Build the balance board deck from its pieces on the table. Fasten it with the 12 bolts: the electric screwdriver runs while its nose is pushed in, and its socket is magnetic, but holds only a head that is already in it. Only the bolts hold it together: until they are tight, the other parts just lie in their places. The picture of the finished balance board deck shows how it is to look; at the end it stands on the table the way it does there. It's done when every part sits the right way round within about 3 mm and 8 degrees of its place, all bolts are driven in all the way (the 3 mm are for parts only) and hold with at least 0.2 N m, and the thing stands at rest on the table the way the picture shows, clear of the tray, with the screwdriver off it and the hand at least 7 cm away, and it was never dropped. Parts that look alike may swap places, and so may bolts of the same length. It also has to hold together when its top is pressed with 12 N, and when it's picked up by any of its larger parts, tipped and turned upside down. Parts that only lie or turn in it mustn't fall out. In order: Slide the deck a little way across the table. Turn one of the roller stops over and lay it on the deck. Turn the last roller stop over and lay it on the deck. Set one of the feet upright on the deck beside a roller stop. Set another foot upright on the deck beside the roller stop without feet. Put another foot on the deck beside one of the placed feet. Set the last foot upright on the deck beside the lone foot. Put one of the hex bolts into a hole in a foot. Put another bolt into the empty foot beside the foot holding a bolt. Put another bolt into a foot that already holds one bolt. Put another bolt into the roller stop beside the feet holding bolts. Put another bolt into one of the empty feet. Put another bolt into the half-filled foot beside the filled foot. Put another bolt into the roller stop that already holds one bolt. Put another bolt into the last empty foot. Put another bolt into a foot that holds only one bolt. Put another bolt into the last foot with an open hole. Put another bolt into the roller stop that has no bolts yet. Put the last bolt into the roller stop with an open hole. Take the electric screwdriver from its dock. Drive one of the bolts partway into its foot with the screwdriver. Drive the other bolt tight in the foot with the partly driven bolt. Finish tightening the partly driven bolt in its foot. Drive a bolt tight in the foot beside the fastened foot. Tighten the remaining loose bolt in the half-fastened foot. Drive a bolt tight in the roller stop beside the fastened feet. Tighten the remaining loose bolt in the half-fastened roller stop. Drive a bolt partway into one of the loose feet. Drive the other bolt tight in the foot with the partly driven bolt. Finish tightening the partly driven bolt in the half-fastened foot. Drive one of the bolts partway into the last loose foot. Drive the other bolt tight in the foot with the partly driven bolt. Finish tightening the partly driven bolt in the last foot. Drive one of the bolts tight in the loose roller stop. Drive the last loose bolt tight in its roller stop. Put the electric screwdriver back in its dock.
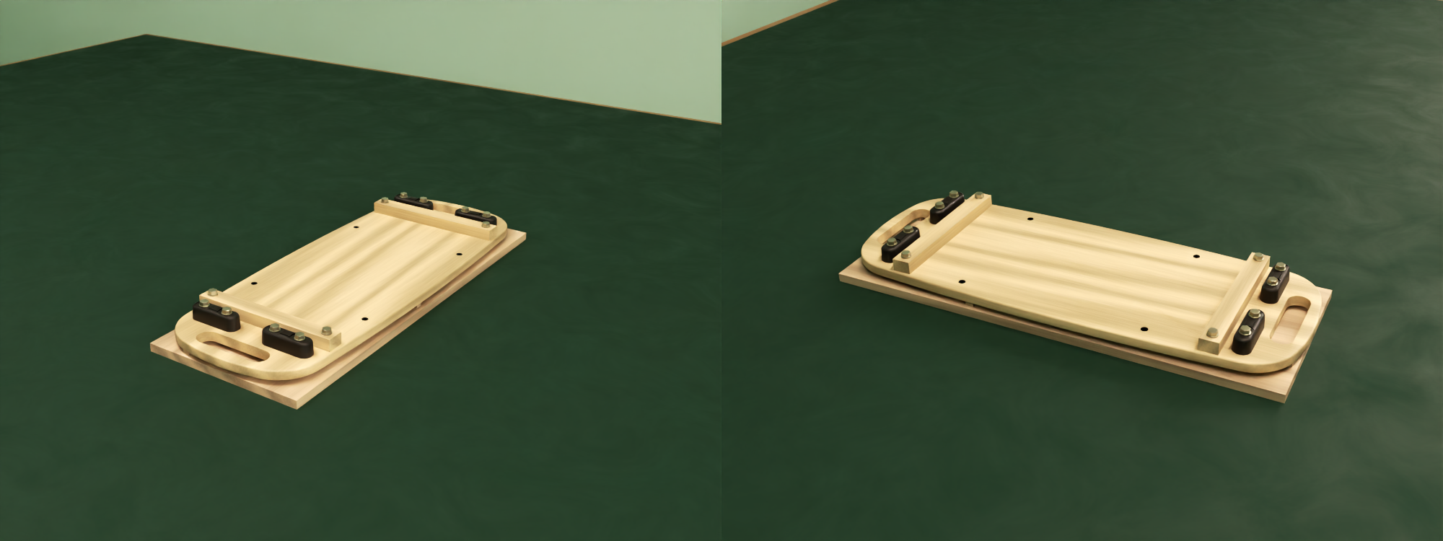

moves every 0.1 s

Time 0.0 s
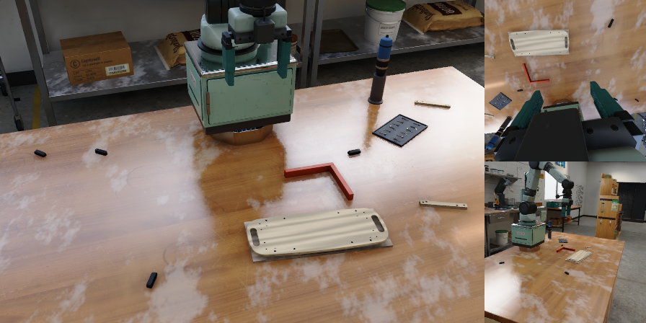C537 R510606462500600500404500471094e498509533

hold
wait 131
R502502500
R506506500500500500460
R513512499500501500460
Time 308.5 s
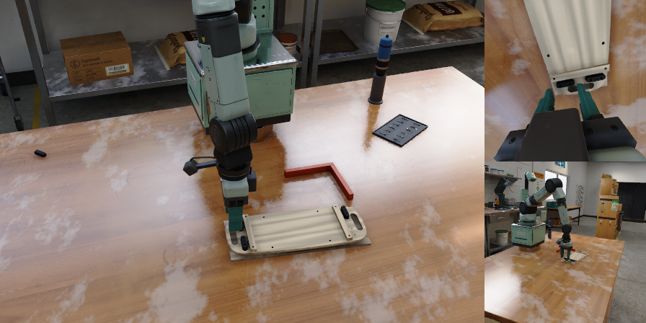C537 R498685450500600500512500401050e488551477

R478484510500510500500
R470484514500514500500
R463484519501517500500
R460484522501519500500
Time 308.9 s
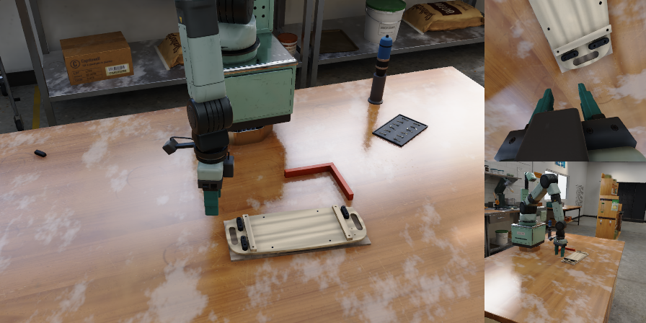C537 R486678456500600500492500400050e481544482

R460485522500520500500
R459487522500520500500
R457490523500520500500
R457493523500520500500
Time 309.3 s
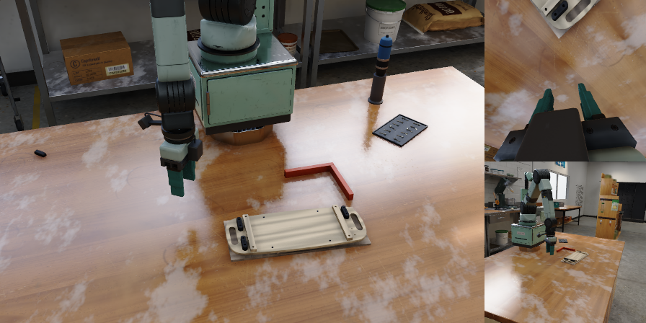C537 R469674465500600500464500407050e470538491

R458494521500519500500
R458494521501520500500
R459494521500520500500
R459494521500520500500
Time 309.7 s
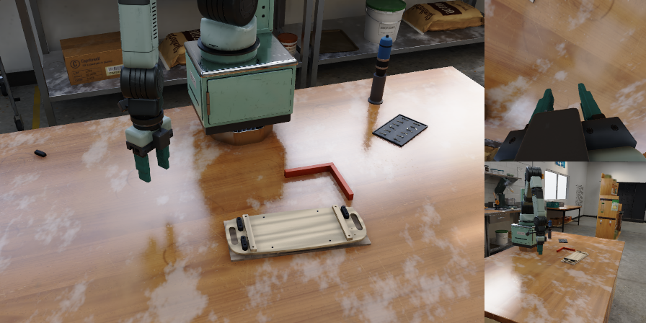C537 R452671474500600500439500421050e459535499

R460495521500519500500
R458496522501520500500
R460497522500520500500
R459498522500520500500
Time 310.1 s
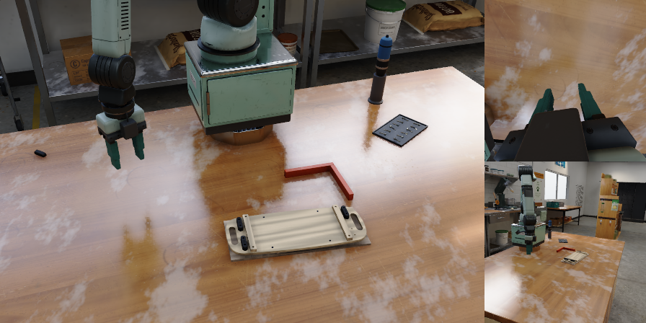C537 R435669483500600500419500441050e449534508

R458499523500520500500
R457501523500520500500
R457502522500520500500
R459504521501519500500
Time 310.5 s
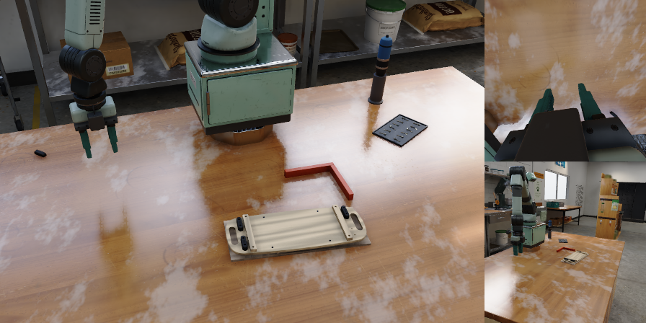C537 R417670493501600500406501467050e439536516

R460505520500519501500
R461506521500519501500
R460505522500520500500
R461506521500520500500
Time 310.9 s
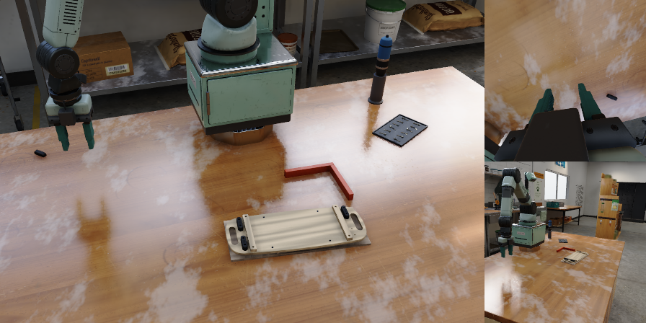C537 R401672501501600500400501494050e432540523

R460508522500520500500
R458511524500520500500
R457511524500520501500
R457511524500520501500
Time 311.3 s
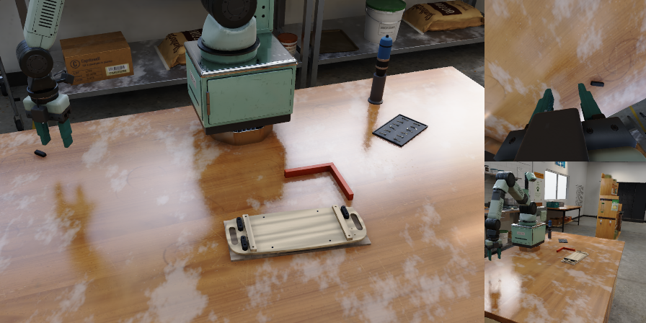C537 R384676511500600500403500523050e423547528

R458511522500519500500
R462512520500518500500
R468514517500515500500
R475514513500512501500
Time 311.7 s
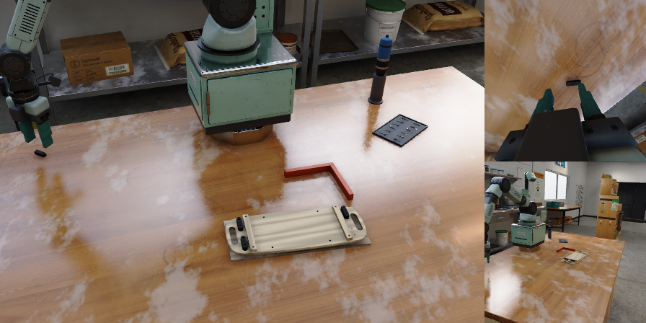C537 R369682519501600500411501545050e416556533

R482513509500509501500
R490509505500505501500
R496505504500502500500
hold
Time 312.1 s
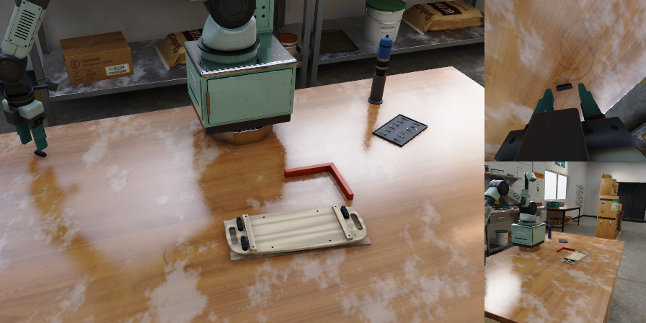C537 R365685521500600500414500551050e413561534

R501501500
hold
hold
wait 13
R500502500501500500500
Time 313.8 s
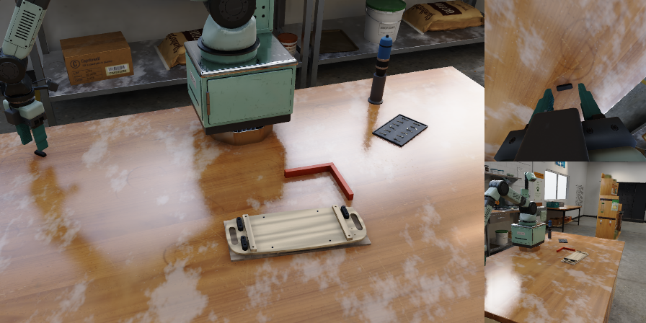C537 R366685521500600500414500551050e413562534

R500504499502500499500
R500507497503499498500
R499509497504498498500
R500511497504498498500
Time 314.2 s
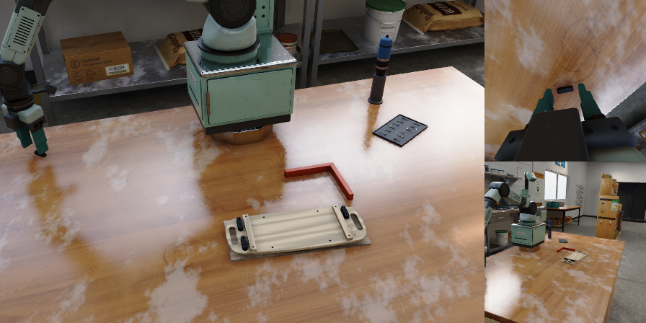C537 R366688520503600504413500550050e413565531

R501511497504499498500
R501509498
R500507499
R500505500
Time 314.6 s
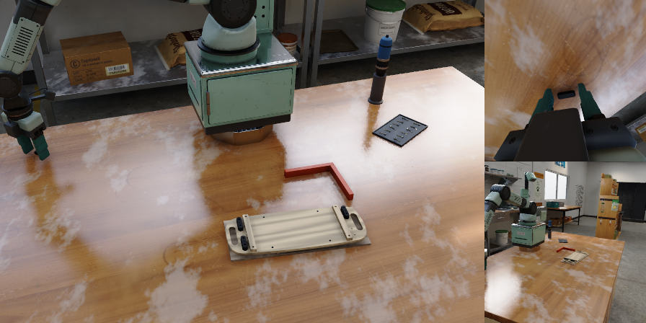C537 R366691520504600508413500549050e412569528

hold
hold
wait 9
R500501501
R500503501501500499500
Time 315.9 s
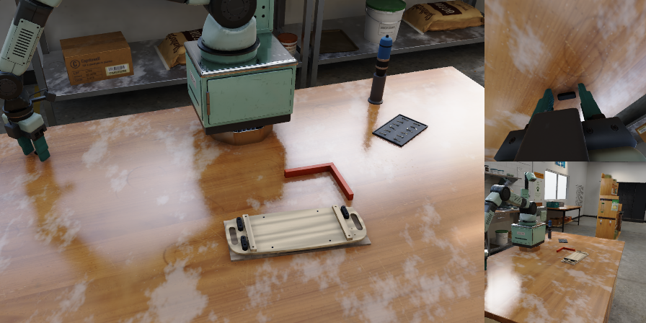C537 R366692520504600508413500549050e412569528

R500503501
R500502500
hold
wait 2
R500500500500499500496
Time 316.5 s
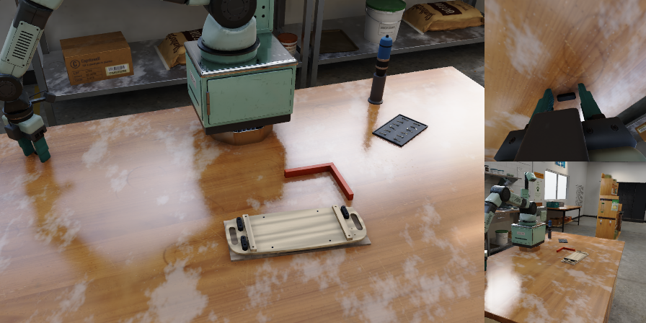C537 R366693520505600508413500549050e412571527

hold
hold
R500500500500500500496
hold
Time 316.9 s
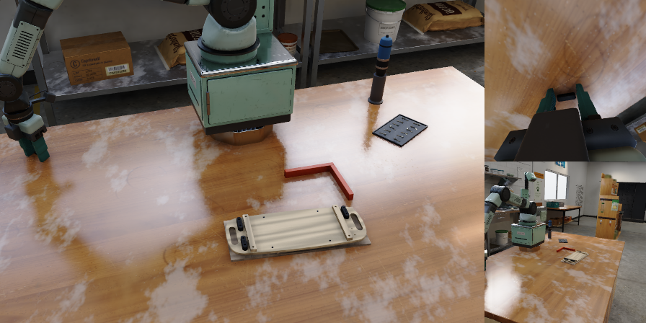C537 R366693520505600508413500548042e412571527

R500500500500500500496
hold
R500500500500500500496
hold
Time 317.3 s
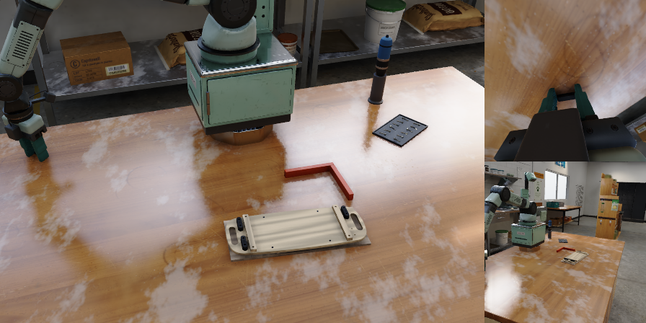C537 R366693520505600508413500549037e412571527

hold
hold
R500500500500500500496
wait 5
R500500500499500501500
R500499500498500501500
R500498500496500502500
R501498500493500503500
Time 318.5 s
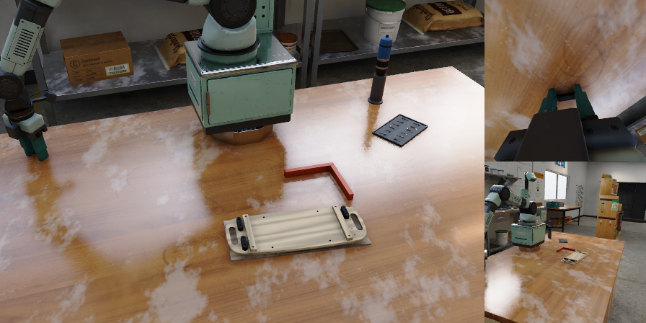C537 R366693520503600506412500548037e412569529

R501499501490501505500
R501498502487500507500
R501497502485500508500
R501497501484500509500
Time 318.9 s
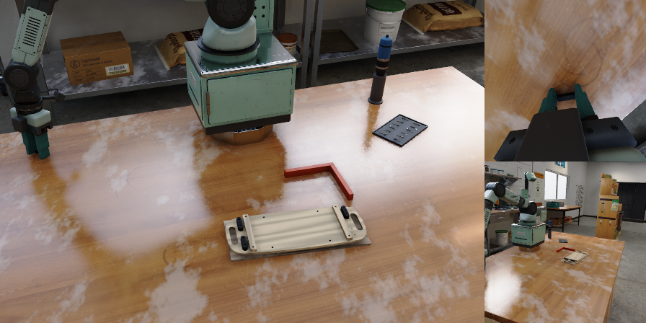C537 R366692520496600492413500548037e410565542

R501498501483500509500
R501499501482500509500
R501499502482500509500
R500498502482500510500
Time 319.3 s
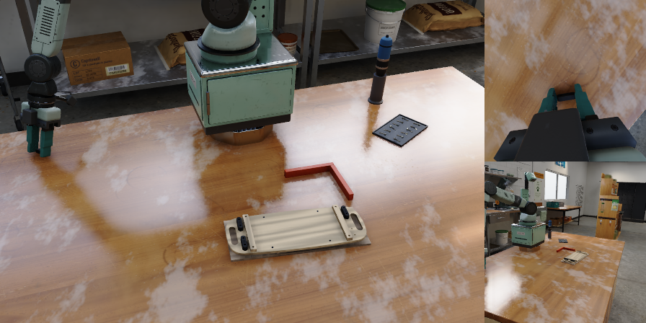C537 R367691521482592466413501549037e409567567

R500498501483500510500
R500498501483500509500
R501498501483500509500
R501498502483500509500
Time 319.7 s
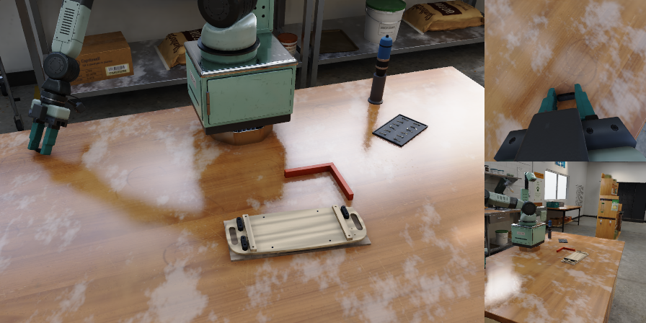C537 R367690521470578446413500548037e414581595

R501498501485500508500
R500498500488500507500
R501499500491500505500
R500499501494500503500
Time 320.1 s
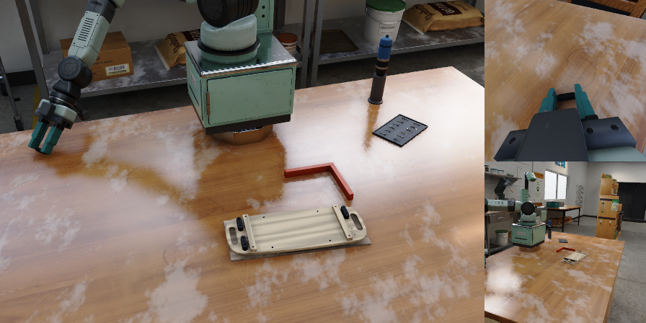C537 R367689521463564433413500549037e423598612

R500499500497500501500
hold
hold
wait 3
R500501500
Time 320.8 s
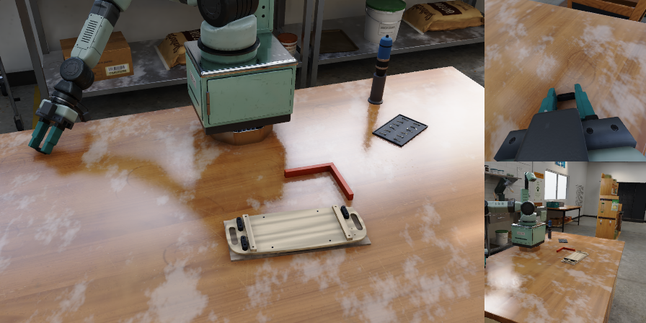C537 R367689521462562431413500549037e424601614

hold
R500501500
R500501501
hold
R500501500
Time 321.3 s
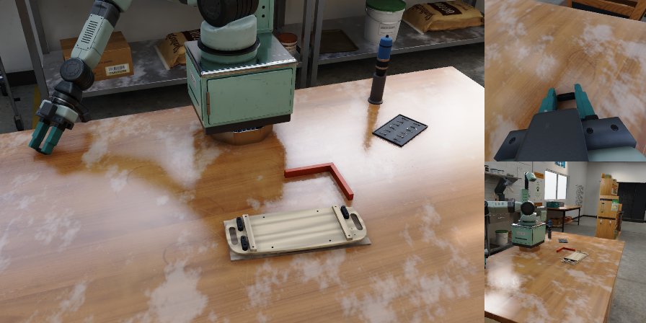C537 R367689521462562431413500549037e424601614

R500502500
hold
R500501500
hold
hold
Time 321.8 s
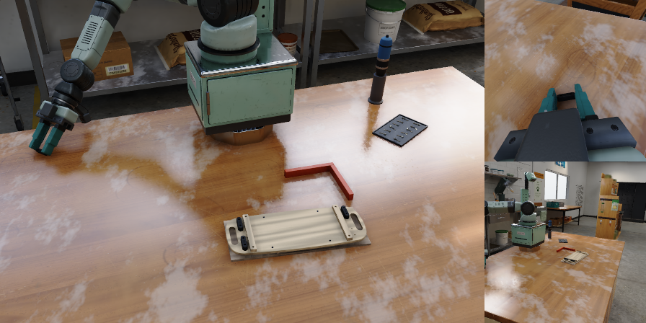C537 R367690521462562431413500549037e424602614

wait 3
R500501500500500500514
hold
R500500500
hold
hold
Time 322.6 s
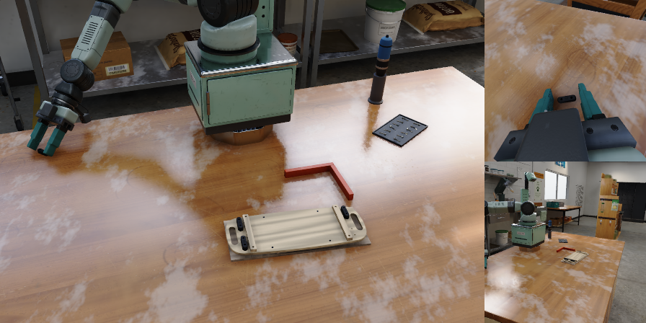C537 R367690521462562431413500549051e424602614

hold
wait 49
R500498500
R501496500
R501492500502500499500
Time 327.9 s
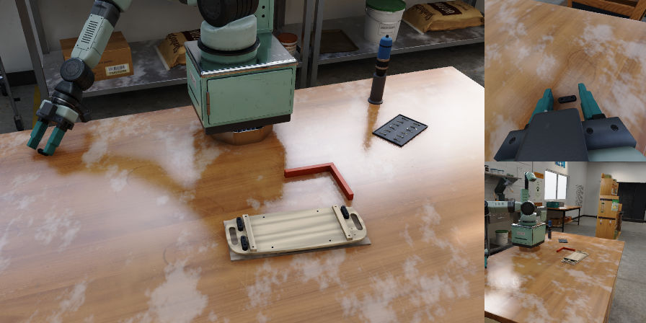C537 R367689521462562431413500549051e424601614

R501489500505500497500
R500486499508500495500
R500484500511500494500
R499484501514500493500
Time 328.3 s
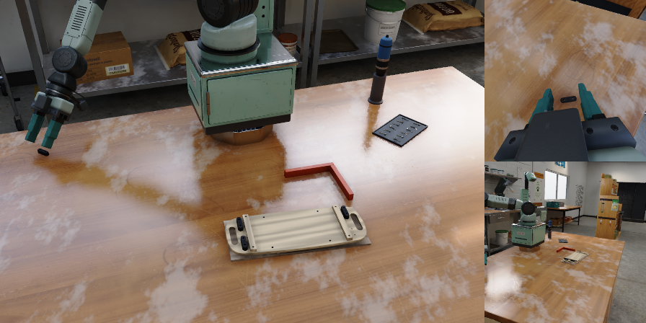C537 R367683521467573440413500549051e419585606

R499486501516500491500
R499489500517500491500
R500493500517500491500
R501497500517500490500
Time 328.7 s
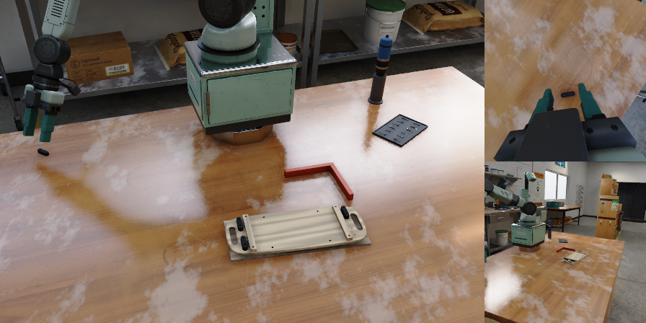C537 R367680522476586456413500549051e414563582

R500499501518500490500e498475434
R500503501518500490500
R500507501517500491500
R500509500516500491500
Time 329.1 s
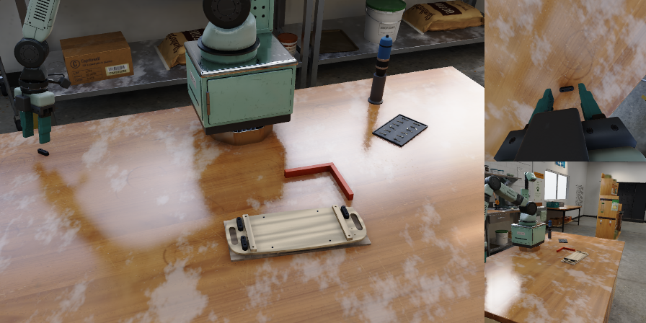C537 R367681522490598480413501549051e413556557

R500510500516500492500
R500510500514500493500
R500508500510500495500e500510468
R501506500507500496500
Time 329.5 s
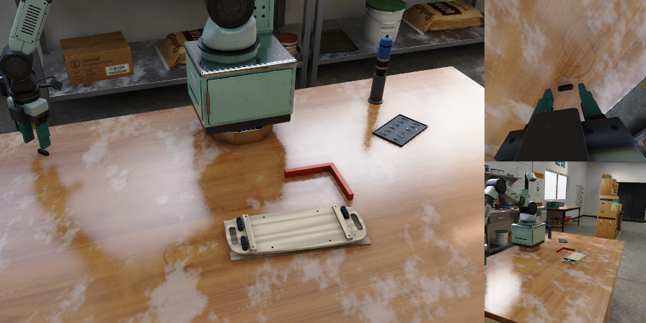C537 R367684522498600496413500549051e413559540

R501503500504500498500
R501501500502500499500
hold
R500500500
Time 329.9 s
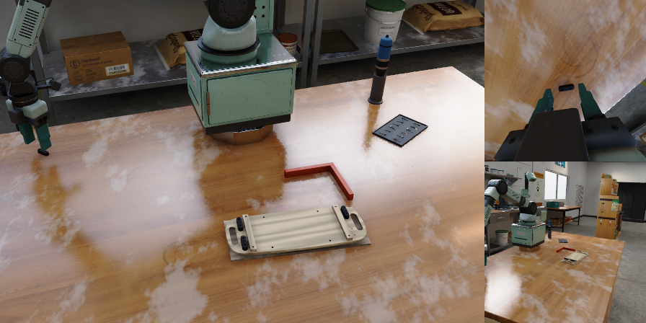C537 R367685522500600500413500549051e413561537

hold
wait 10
R500501500
R500503500
R500505500
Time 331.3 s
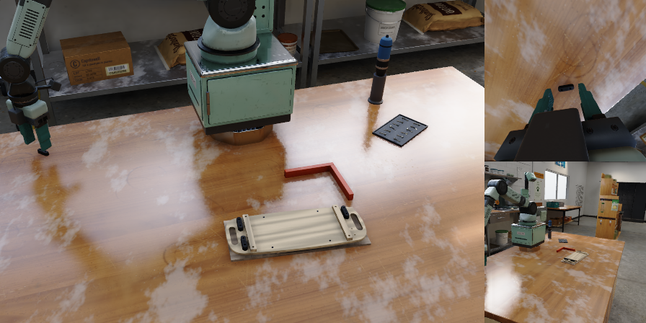C537 R367686522500600500413500549051e413561537

R500509500
R500512500
R500512500
R499510500
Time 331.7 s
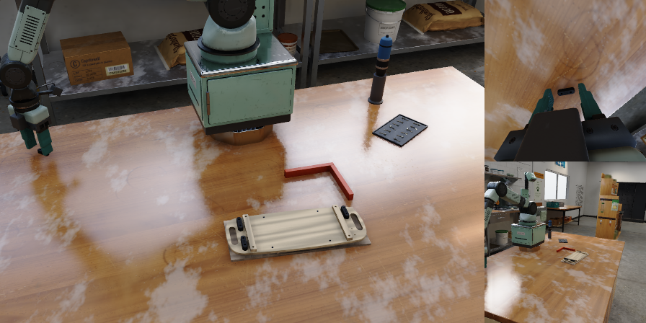C537 R367690522501600500413500549051e412564536

R499508500
R499505500
R500503500
R501502500
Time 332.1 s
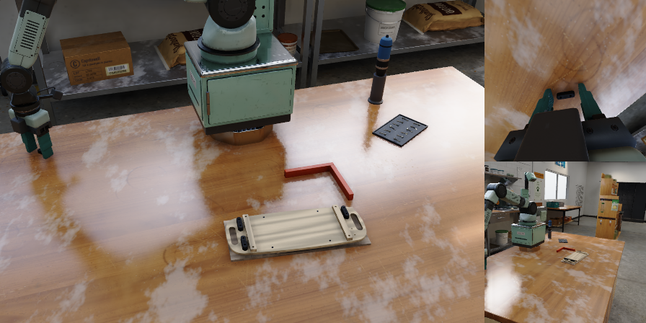C537 R367692522500600500413500549051e411566536

R501502500
hold
hold
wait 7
R500500500500500500492
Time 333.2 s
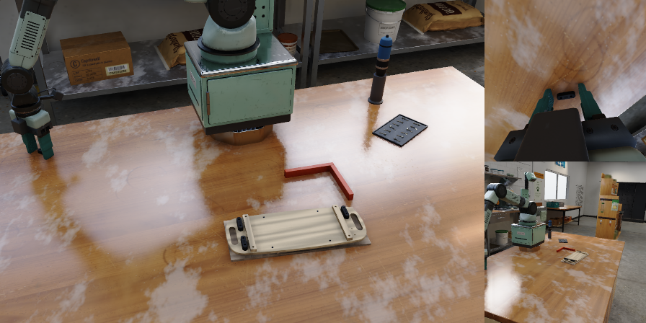C537 R367693522500600500413500549051e411566536

hold
hold
R500500500500500500492
hold
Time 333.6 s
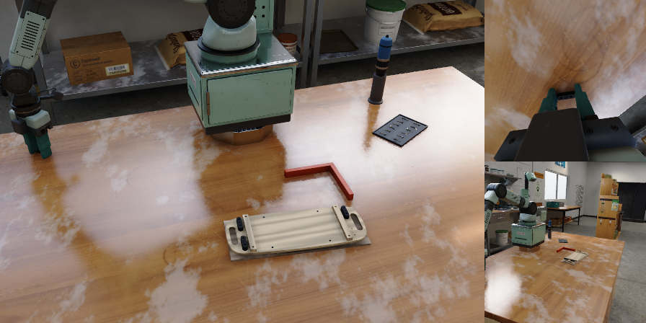C537 R367693522500600500413500549037e411566536

R500500500500500500492
hold
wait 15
R500498500
R501496500
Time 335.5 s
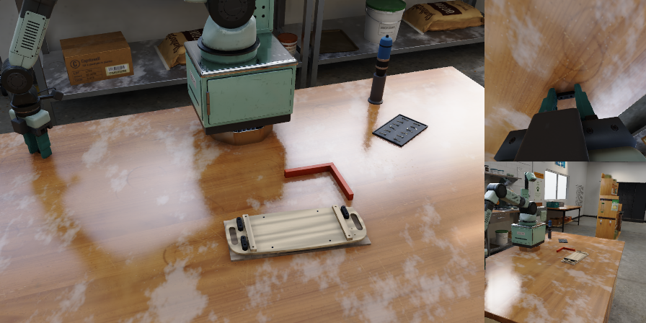C537 R367693522500600500413500549036e411566536

R504492498500498500500
R510488496500497500500
R518485492500494500500
R528485488500491500500
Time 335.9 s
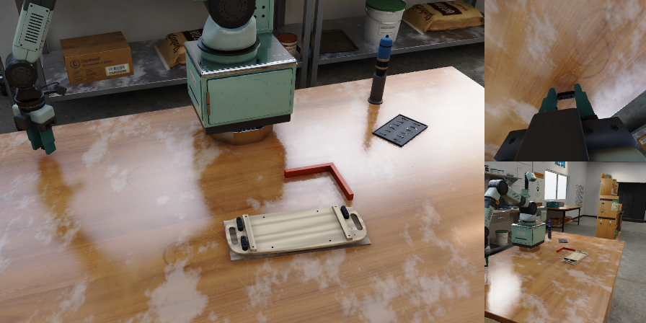C537 R373687520500600500410500544036e413561535

R536485484500488500500
R541486483500486500500
R545488481500485499500
R548489481500485499500
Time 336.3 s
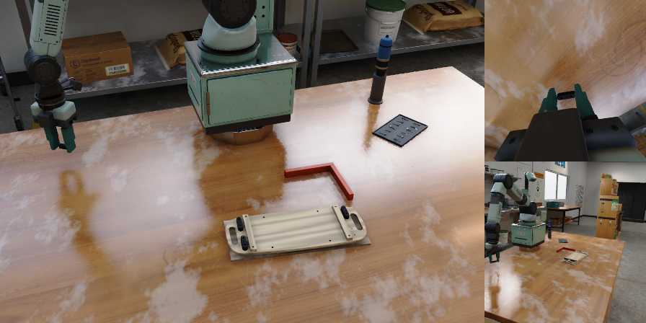C537 R387682514500600500404500528036e420551531

R550491481500485500500
R550492482500484500500
R550491481500484500500
R549489481500484499500
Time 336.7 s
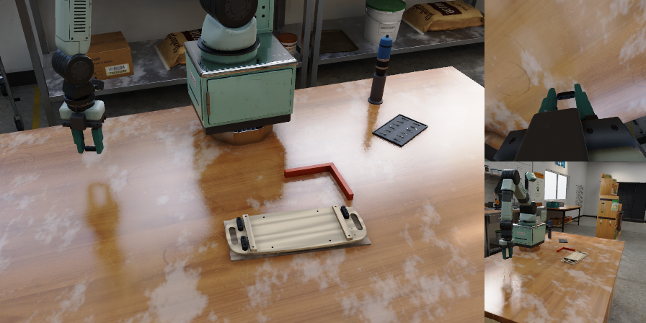C537 R408679506500600500400500506036e429543522

R550490483500484499500
R551491484500484500500
R550493482500484500500
R549494480501484500500
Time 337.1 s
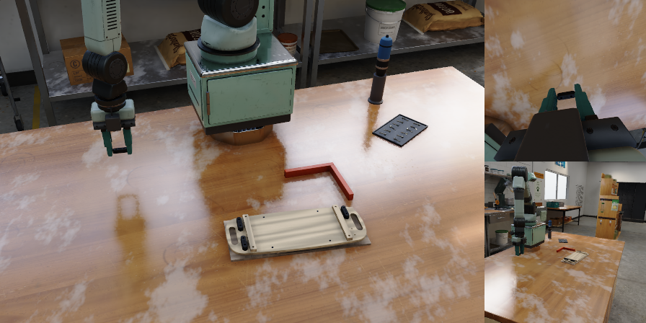C537 R428675498500600500401500483036e441537513

R549495480501484499500
R548495480500485500500
R549497481500484500500
R550499482500484499500
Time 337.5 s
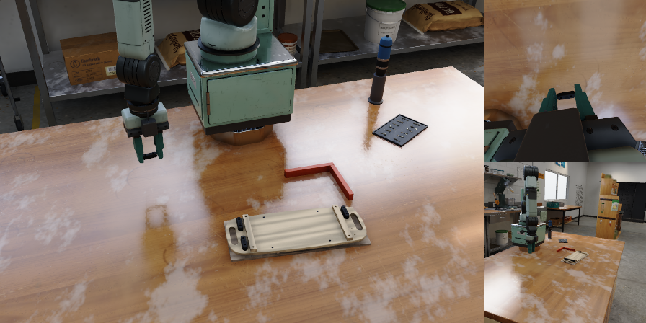C537 R448673490500600501408500461036e456534503

R550498481500484499500
R550495480500485500500
R551495480500484500500
R549496482500484499500
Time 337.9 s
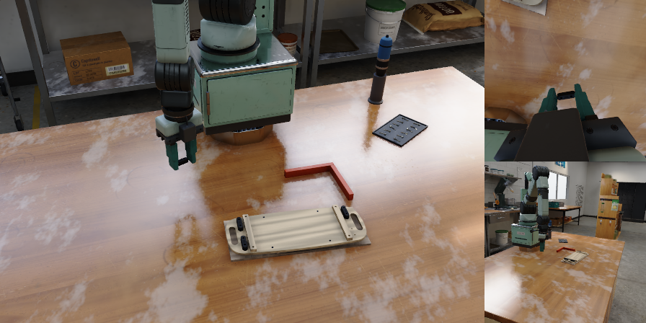C537 R471671481500600501421500439036e472532495

R549498481500484499500
R548499480499484500500
R548500480500484500500
R551501480500484500500
